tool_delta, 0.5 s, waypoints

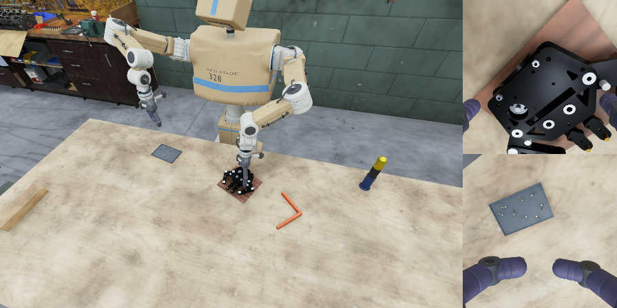R -383 663 821, 0 100 0, 61 0 -79, 21, tips 0 -19 130, 0 19 131. L 13 868 670, -10 99 0, 14 2 -99, 116, tips 0 66 146, 0 -66 146. Base. Camera 916, -3 73 68, 100 5 0

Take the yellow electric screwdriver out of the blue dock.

R500500500500500500501t500500500i500500500 L498500489500500500501t500499499i500500500 B500500500
